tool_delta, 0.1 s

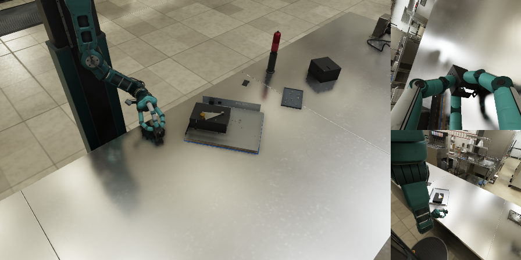R -170 882 941, 41 42 -81, -19 91 38, 22, tips 0 -10 151, 20 11 151, -22 13 151. Base. Camera 932, 0 69 72, 100 0 0

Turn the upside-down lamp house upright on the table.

R500501500502497499485t500506497i481488489m519488489 B500500500
